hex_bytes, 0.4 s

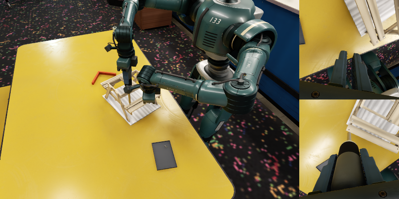R -98 567 709, -1 100 -3, 21 4 98, 36. L 5 623 641, 6 91 41, 4 -41 91, 9. Base. Camera 885, 0 70 71, 100 0 0

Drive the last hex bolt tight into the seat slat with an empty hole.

81D7B090079B81582BFFF7456AF93A8E87D3E94E98800800800
